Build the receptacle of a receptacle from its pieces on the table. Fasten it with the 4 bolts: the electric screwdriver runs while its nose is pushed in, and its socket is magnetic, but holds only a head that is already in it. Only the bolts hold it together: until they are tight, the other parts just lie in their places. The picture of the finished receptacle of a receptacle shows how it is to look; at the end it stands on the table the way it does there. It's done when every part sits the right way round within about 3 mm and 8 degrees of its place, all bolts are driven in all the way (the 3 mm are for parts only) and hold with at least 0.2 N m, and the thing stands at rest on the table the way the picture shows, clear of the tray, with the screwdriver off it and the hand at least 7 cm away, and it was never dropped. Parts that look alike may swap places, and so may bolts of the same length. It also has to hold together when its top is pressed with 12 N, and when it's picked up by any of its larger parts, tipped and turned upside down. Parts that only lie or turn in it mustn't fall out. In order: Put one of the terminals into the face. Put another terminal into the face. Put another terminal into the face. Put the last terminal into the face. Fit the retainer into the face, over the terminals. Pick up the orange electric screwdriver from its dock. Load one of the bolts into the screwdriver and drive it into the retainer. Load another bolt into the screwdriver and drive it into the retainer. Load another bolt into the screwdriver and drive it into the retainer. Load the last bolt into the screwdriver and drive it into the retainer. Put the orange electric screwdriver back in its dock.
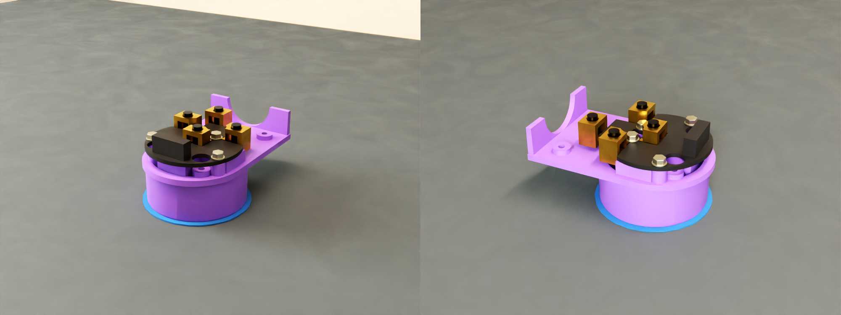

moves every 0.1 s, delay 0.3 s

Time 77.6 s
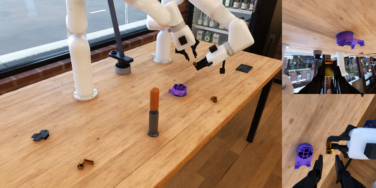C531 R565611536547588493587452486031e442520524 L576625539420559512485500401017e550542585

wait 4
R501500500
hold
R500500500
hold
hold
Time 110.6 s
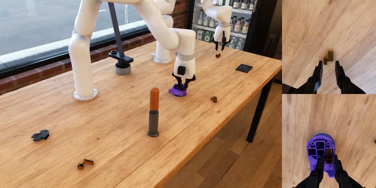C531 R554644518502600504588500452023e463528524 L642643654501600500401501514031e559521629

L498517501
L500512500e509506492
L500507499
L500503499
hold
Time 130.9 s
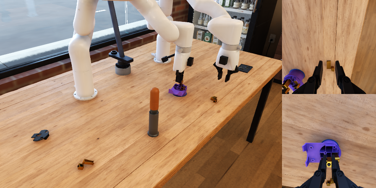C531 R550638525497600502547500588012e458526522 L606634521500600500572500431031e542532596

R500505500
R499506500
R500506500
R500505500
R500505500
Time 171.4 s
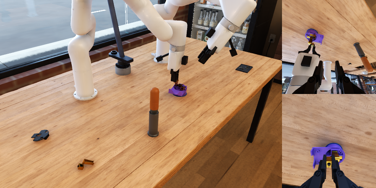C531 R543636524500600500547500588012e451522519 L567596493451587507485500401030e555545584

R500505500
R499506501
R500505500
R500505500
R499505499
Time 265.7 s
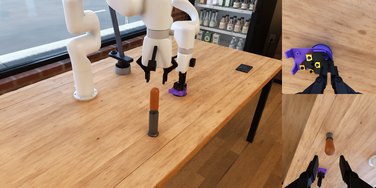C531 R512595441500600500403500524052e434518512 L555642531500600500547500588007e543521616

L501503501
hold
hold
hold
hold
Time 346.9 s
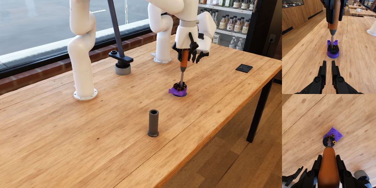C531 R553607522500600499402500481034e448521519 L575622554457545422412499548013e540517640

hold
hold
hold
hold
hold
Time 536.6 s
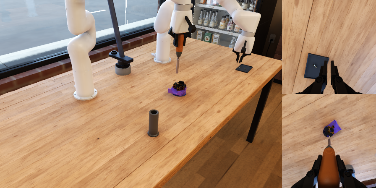C531 R547591533501600499409500459035e441519521 L658640597492600499406493534008e574528627

L514502508500493497500
L506500502
hold
L500500500
hold
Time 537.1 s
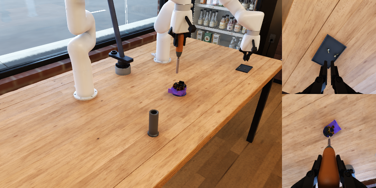C531 R547591533501600499409500459035e441519521 L671641605500600500401500511008e579531627

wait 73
L500503500
L500508500
L499516499501501500500
L499521499
L499522498500502500500
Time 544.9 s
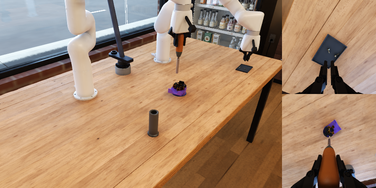C531 R547591533501600499409500459035e441519521 L671641605500600500401500511008e580531627

L500517500
L501513499
L501511500500500499500
L501509500
L501505500
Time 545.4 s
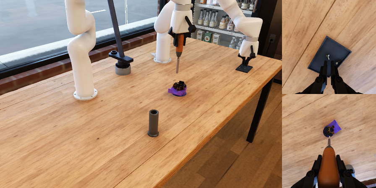C531 R547591533501600499409500459035e441519521 L671651604500600500401500513008e584535625

L500503500
hold
hold
L500501500500500500492
hold
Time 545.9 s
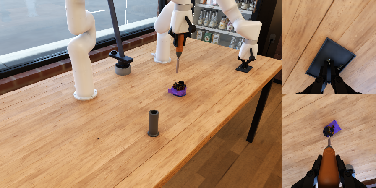C531 R547591533501600499409500459035e441519521 L672655604501600500401501513008e585536625

hold
hold
hold
hold
hold
hold
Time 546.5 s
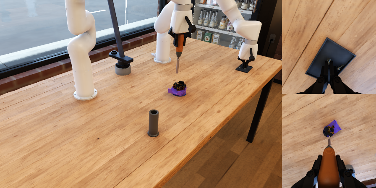C531 R547591533501600499409500459035e441519521 L671655604501600500401501513003e585536625

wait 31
L500500500
L500497500
L499492500
L498483499500500501500
L496478498499501502500
L488478492497504505500
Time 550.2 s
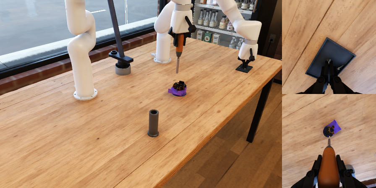C531 R547591533501600499409500459035e441519521 L671655604501600500401501513003e585536625

L476483486495507508500
L465488477493510512500
L458491474491512515500
L454494473490512516500
L452493472488513516500
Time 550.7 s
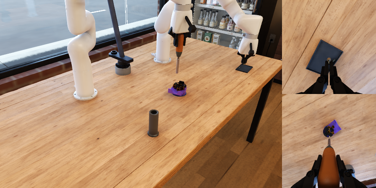C531 R547591533501600499409500459035e441519521 L666645601494600496402495519003e580532627

L451493472487513516500
L452492473487512516500
L450493470486512516500
L451493470485511515500
L452494472484510514500
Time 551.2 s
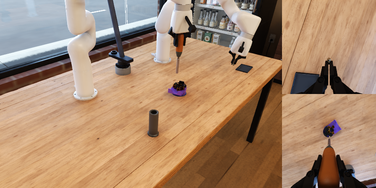C531 R547591533501600499409500459035e441519521 L642641587467593483413477543003e577529629

L451494472483510514500
R504496502 L453493472483510513500
R510491505 L453493472483509514500
R521483511500499500500 L453493472482508513500
R530476515500498500500 L454493474481507513500
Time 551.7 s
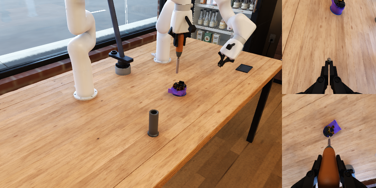C531 R547591533501600499409500459035e441519521 L617637572440574470431471566003e576529629

R534476517 L453492473481507513500
R534480518500499500500 L452493472481506512500
R529489518 L454493473482505511500
R522496516 L460495477483503510500
R515501511 L470496482487502508500
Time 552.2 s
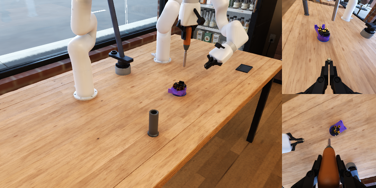C531 R559583538501600499409500458035e453523520 L592634557421547461448482583003e579531628

R508502507 L482498488492501505500
R503500502500499499500 L493499494496500502500
R501499501 L496500498
hold
hold
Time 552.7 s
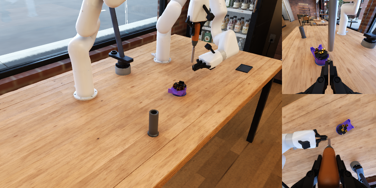C531 R569581546500600499410500457035e466530522 L574631546413524457455497589003e584535626

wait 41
L500499500
L499498501
L498495501
L497492501
L498491500
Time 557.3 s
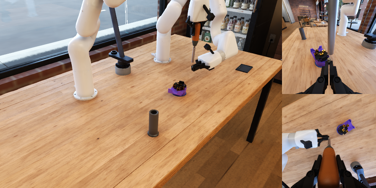C531 R569581546501600499410501457035e465530522 L573631546413522457455498589003e584535626

L499493501
L500495501
L500497500
L499498500
hold
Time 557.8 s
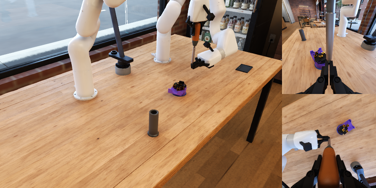C531 R569581546501600499410501457035e465530522 L572627546413522457455498589003e581533627

hold
hold
hold
L500500500
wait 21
L500500500500500500514
L500500500500500500507
hold
hold
hold
hold
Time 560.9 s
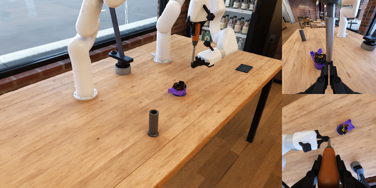C531 R569581546501600499410500457035e466530522 L572626546413522457455498589003e581532627

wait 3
L502501501
L504501502
R498500497 L509500505
R496501493 L513499506
R493503486 L517498507
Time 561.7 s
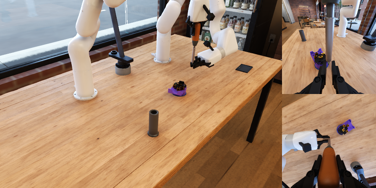C531 R569581546501600499410501457035e465530522 L572626547413522457455498589013e581532627

R491505481 L515497507
R488507475 L511498506
R485508472 L508499504
R484509471 L504500502
R486511473 L502500501
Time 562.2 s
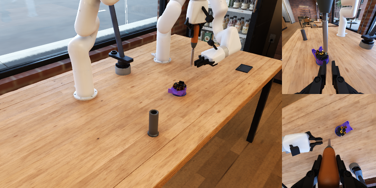C531 R566583541501600499410501457035e461527520 L578626550413522456455498589013e583533628

R490515480 L500500500
R493518485
R496520493
R499518499
R500514500
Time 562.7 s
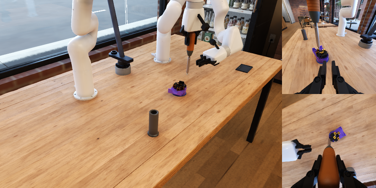C531 R559589527501600499410501457035e452523518 L581626551413522457455498589013e584534629

R500510499
hold
R500500500
hold
hold
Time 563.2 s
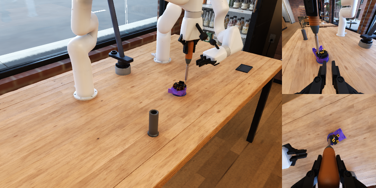C531 R558598525501600499410501456035e452523518 L581626551413522457455498589013e584534629

hold
hold
hold
hold
hold
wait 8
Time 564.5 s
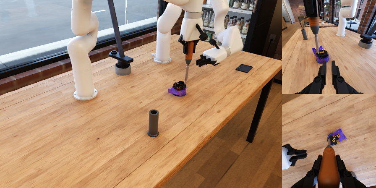C531 R558598525501600499410501457034e452523518 L581626551413522457455498589013e584534629

hold
hold
hold
hold
hold
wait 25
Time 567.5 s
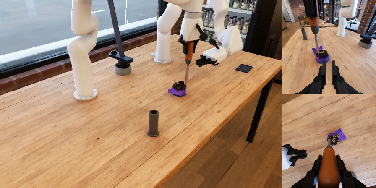C531 R558598525501600499410501457034e452523518 L581626551413522457455498589013e584534629

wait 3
R500501500
R501503501
R501506501
R500507501
R500507501
R500505500
R500504500
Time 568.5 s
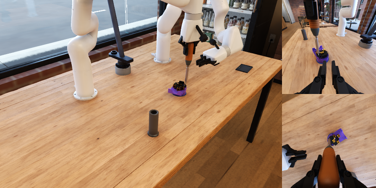C531 R559600525501600499410501457034e452523517 L581626551413522457455498589013e584534629

R501502500
hold
R500500500
hold
hold
